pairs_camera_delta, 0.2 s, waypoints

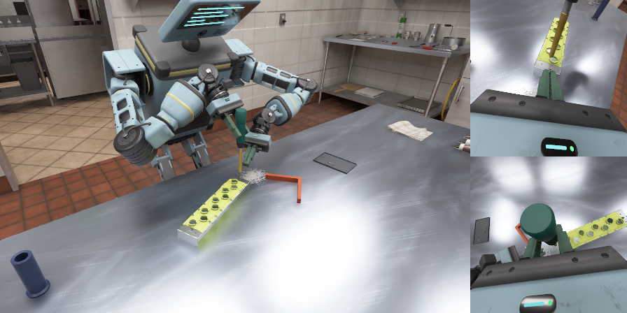R 20 -77 888, 53 84 -8, -68 37 -64, 29. L 41 21 1010, -35 81 -47, -92 -21 33, 2. Base. Camera 601, 0 -87 -49

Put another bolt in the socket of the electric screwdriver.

R: position x=+0 y=-1 z=+0 rotation rx=+0.0 ry=+0.0 rz=-0.1 grip=-29 | L: position x=-9 y=+22 z=-11 rotation rx=-0.8 ry=+0.7 rz=-0.2 grip=-2 | base forward=+0 left=+0 turn_left=+0.0
